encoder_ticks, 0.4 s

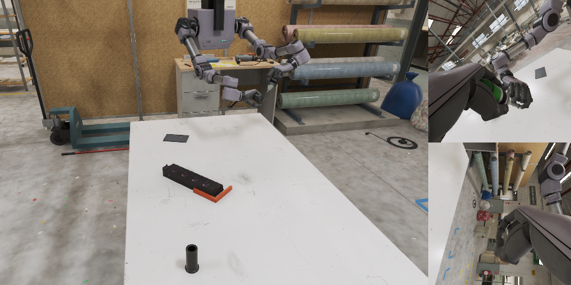R joints 43 -4 53 72 -86 -142, 647 -4 252, 55 66 -51, -65 72 24, 0, tips 15 40 108, 21 51 109, 5 44 67, -12 41 59, -27 39 54. L joints 63 -3 46 60 -102 -74, 648 50 379, -5 -38 -92, 9 92 -38, 28, tips 14 -25 124, 22 -68 125, 5 -68 125, -12 -43 56, -28 -40 51. Torso joints 563. Base. Camera 1950 -1024 831, -78 43 -45, 47 88 2
2540,2008,2648,2864,1066,432,0,15,40,108,21,51,109,5,44,67,-12,41,59,-27,39,54,2769,2012,2568,2735,883,1202,28,14,-25,124,22,-68,125,5,-68,125,-12,-43,56,-28,-40,51,563,0,0,2048

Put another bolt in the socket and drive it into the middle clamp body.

2542,2007,2648,2864,1066,433,0,17,43,106,21,48,108,5,44,67,-11,41,60,-27,39,54,2771,2012,2567,2735,883,1202,13,19,-60,111,21,-47,118,4,-48,116,-12,-42,56,-27,-40,51,563,0,0,2048
